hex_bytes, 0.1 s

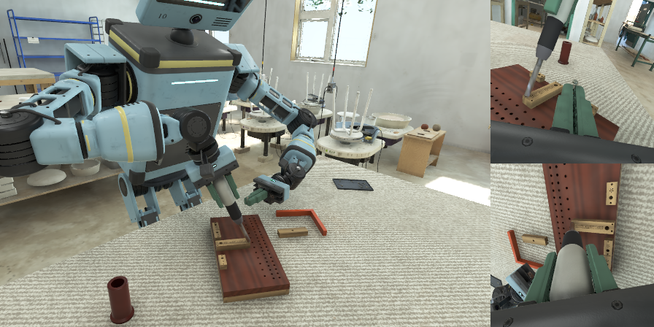R -32 352 654, 38 91 14, -85 41 -33, 35. L 28 424 776, -70 8 -71, -71 -1 70, 2. Base. Camera 1303, 1 37 93, 100 -4 0

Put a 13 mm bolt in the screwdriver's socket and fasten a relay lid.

7FC7F87D3800800800FE6800800800800800800FFF800800800
